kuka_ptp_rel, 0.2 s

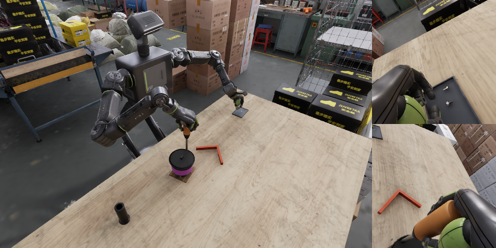R joints 68 45 -44 109 82 -85 6, 471 -146 268, -3 3 -100, 64 77 1, 27, tips 15 27 124, 24 71 125, 6 67 125, -10 43 56, -22 42 51. L joints 52 72 -76 105 38 -89 139, 420 483 22, 21 1 -98, 7 -100 1, 2, tips 17 -34 106, 18 -59 108, 6 -43 74, -10 -40 66, -21 -39 59. Torso joints 380. Base. Camera 950 -672 884, -52 57 -64, 74 67 -1

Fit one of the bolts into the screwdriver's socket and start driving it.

R: GRIP(12.5)
L: GRIP(2.1)
